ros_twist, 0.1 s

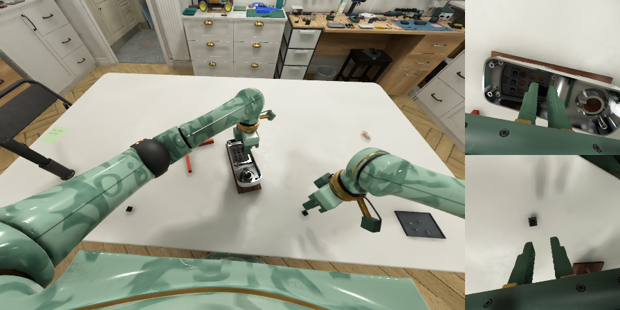R 319 -220 847, 1 17 -98, -56 82 14, 24. L 515 -22 835, 0 -2 -100, -96 -29 1, 14. Base. Camera 158 4 1311, 57 4 -82, 7 -100 0

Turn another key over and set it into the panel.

right_twist: {linear: {x: -0.010, y: -0.017, z: -0.085}, angular: {x: -0.50, y: 0.05, z: -0.35}}
right_gripper: {position: 0.024}
left_twist: {linear: {x: -0.003, y: 0.000, z: -0.069}, angular: {x: 0.00, y: 0.00, z: 0.00}}
left_gripper: {position: 0.010}
cmd_vel: {linear: {x: 0.000, y: 0.000}, angular: {z: 0.00}}
